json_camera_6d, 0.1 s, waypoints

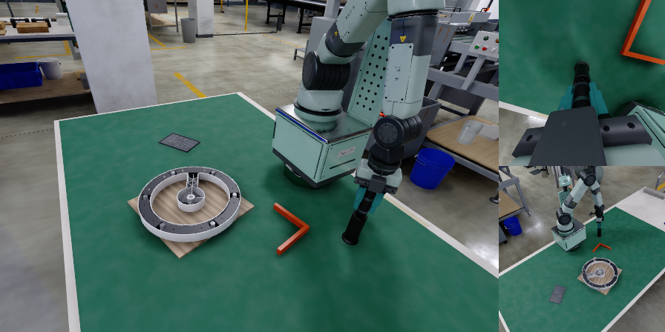R 305 103 715, -7 81 58, -92 -28 28, 29. Camera 616, 6 -81 -58
{"arm": {"position": [0.305, 0.103, 0.715], "rotation": [-0.391, 0.508, -0.768, -0.918, -0.279, 0.282], "gripper": 0.029}}

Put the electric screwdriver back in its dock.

{"arm": {"position": [0.305, 0.105, 0.716], "rotation": [-0.385, 0.505, -0.772, -0.920, -0.273, 0.280], "gripper": 0.001}}
